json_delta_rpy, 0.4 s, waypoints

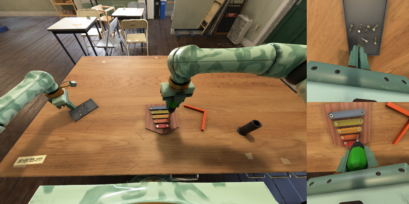R 424 -89 175, 1 0 -100, 17 -99 0, 34. L 508 467 44, 1 -1 -100, -86 -50 -1, 3. Base. Camera 166 -1 542, 60 -1 -80, -1 -100 0

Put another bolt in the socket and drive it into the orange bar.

{"right": {"position": {"x": -0.5, "y": -0.2, "z": -1.3}, "rotation": {"roll": 0.3, "pitch": 0.7, "yaw": 0.1}, "grip": 0.00}, "left": {"position": {"x": -17.7, "y": -58.1, "z": 2.8}, "rotation": {"roll": 1.4, "pitch": -7.1, "yaw": -40.0}, "grip": 0.00}, "base": {"forward": 0.1, "left": 0.5, "turn_left": 0.0}}
